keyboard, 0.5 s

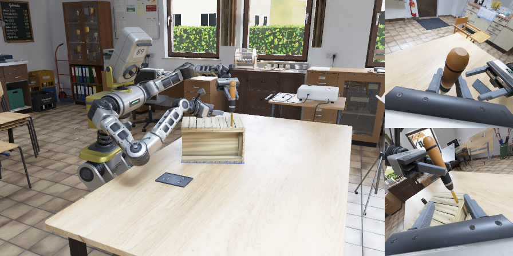R 112 371 1518, 79 23 57, 54 19 -82, 70. L 196 318 1559, 21 51 -83, -97 1 -24, 30. Base. Camera 662, 0 29 96, 100 0 0

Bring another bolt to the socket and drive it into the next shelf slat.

R> a76 f10 s30 i11 e13 j39 x52 L> a12 r48 x30
